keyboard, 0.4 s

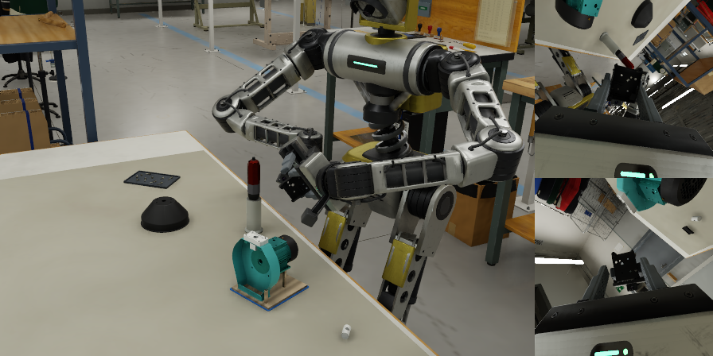R 63 497 1198, -22 6 -97, 60 80 -9, 56. L 76 481 1150, -37 37 85, -60 -79 8, 47. Base. Camera 724, 0 38 93, 100 -1 0

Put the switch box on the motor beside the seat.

R> a1 r1 w2 e1 L> a1 f1 j1 x6
